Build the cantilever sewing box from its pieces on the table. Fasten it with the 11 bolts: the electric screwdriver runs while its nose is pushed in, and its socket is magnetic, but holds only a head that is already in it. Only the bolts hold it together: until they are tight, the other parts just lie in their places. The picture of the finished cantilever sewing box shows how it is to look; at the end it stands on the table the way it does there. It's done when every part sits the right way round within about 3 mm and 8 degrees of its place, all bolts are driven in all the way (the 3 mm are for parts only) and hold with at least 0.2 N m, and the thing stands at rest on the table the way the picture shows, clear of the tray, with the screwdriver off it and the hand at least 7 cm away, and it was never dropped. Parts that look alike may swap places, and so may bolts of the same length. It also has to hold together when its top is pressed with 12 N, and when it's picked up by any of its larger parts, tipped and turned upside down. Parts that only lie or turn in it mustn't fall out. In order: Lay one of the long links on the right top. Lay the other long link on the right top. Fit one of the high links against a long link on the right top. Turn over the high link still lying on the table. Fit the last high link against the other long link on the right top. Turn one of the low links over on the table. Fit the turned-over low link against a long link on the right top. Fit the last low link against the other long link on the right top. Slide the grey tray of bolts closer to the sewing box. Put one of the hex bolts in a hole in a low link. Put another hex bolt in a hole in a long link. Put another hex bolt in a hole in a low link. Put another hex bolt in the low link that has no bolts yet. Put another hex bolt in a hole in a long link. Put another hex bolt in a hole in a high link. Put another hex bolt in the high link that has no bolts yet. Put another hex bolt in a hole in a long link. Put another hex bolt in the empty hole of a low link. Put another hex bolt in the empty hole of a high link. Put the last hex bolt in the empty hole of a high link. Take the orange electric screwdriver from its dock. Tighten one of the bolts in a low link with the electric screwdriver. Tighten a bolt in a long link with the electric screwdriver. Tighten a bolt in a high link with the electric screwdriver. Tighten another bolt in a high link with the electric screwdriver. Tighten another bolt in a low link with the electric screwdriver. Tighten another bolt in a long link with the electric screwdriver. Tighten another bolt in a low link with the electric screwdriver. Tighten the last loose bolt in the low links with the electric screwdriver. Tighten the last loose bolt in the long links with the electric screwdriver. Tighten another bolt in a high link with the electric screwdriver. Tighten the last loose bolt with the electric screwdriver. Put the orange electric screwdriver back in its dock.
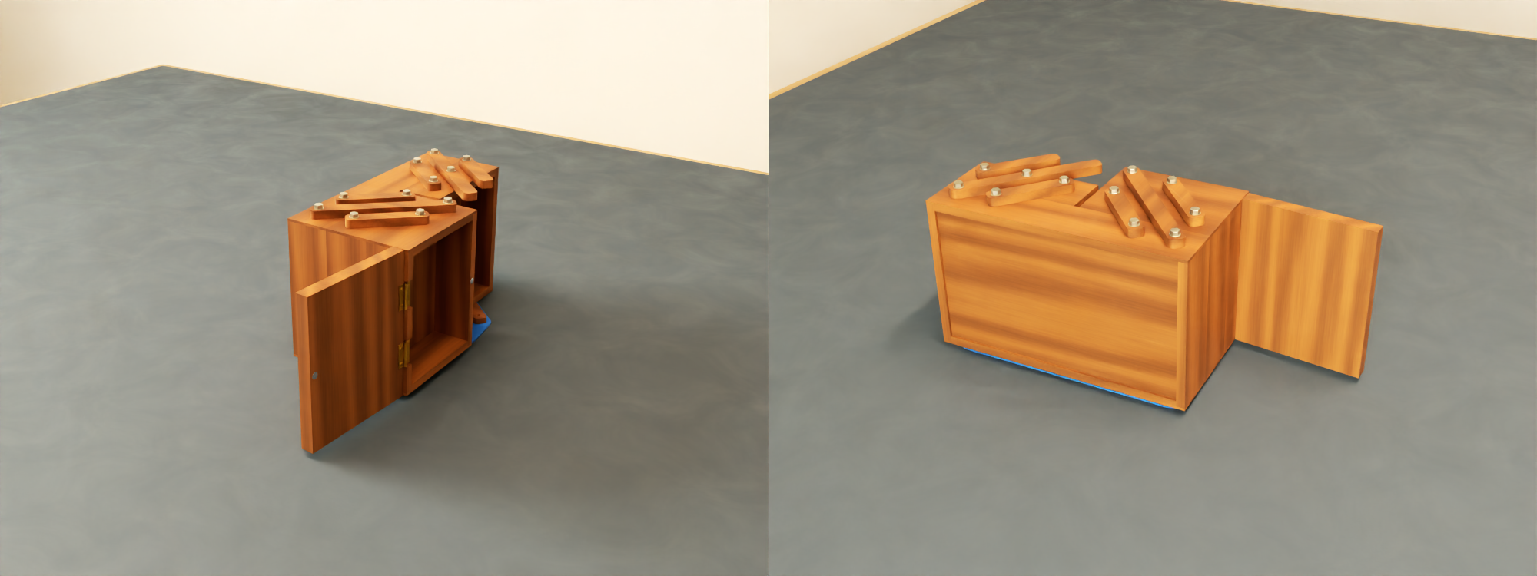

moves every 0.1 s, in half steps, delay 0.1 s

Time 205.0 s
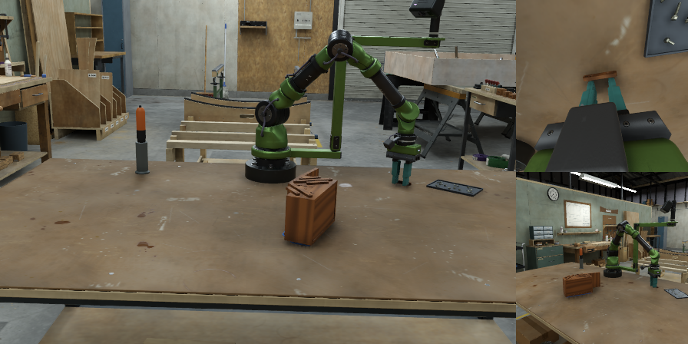C514 R622610656499600500579501439025e564503644

R505496503
R504496505
R504496505
R504496505
R504496505
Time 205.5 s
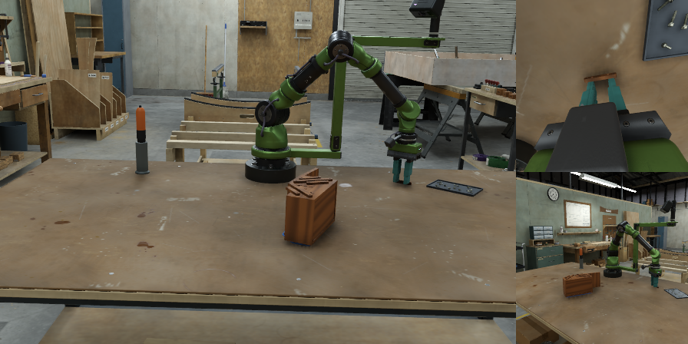C514 R623609658499600500579501439025e565503643

R504498505
R504498505
R502500504
R506496506e502504494
R508492510500500500540
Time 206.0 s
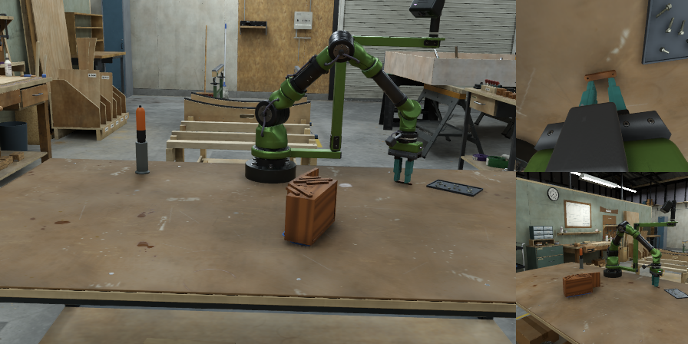C514 R624609659499600500579501439025e565503644

R511492512500500500540e503506495
R512498515500500500540
R508502510500500500540
R504500505500500500532e502506497
hold
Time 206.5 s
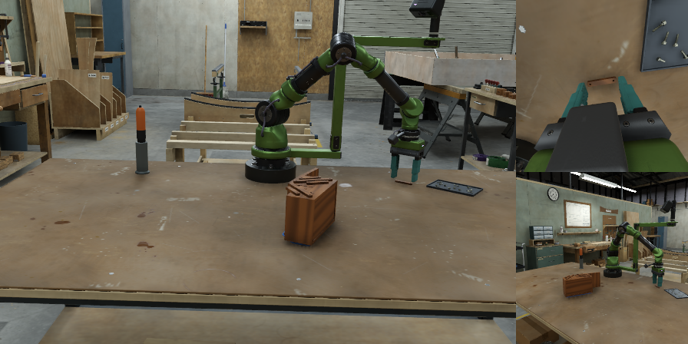C514 R626608662499600500579501439065e566505643

R500500500
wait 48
R500502500500500500491
R498508499500498500500
R499512497
R499514497
